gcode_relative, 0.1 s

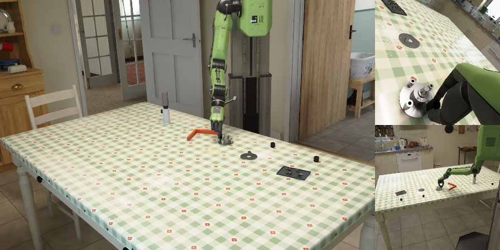R 542 -266 38, 2 -3 -100, 97 -23 3, 7, tips 16 30 124, 16 61 126, 7 45 62, -10 44 55. Base. Camera 2304 -430 686, -95 0 -32, 2 100 -5

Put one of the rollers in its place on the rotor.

G91 G1 X0.1 Y-0.1 Z-1.0 A-0.4 B-0.3 C0.5 S0.0
